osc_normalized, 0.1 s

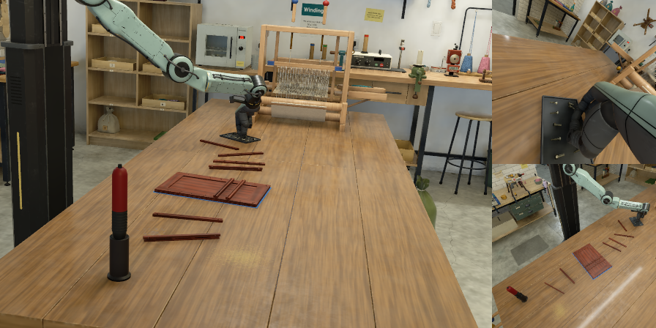R 478 536 5, 1 -2 -100, -51 86 -2, 0, tips 22 48 127, 25 64 130, 8 54 76, -13 51 68. Base. Camera 1140 -1741 566, -26 93 -28, 96 29 7

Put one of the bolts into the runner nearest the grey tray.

[0.003, -0.008, 0.015, 0.000, 0.000, 0.000, 1.00, 0.000, 0.000, 0.000, 0.000, 0.000, 0.000, 0.000, 0.000, 0.000, 0.000, 0.000, 0.000, 0.000, 0.000, 0.000]
